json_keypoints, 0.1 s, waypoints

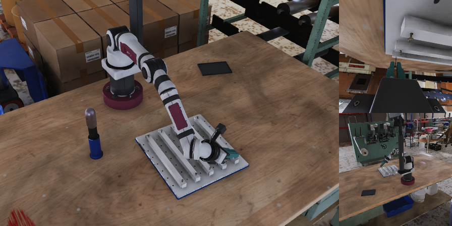R 544 138 56, -2 81 -58, -100 -4 -2, 6. Camera 1101 -553 968, -61 45 -65, 57 82 3
{"arm": {"points": [546.0, 39.8, 125.9, 556.7, 138.0, 56.5, 530.6, 137.0, 56.1]}}

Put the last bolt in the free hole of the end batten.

{"arm": {"points": [545.9, 39.8, 118.8, 553.6, 137.9, 49.4, 533.5, 137.2, 49.1]}}
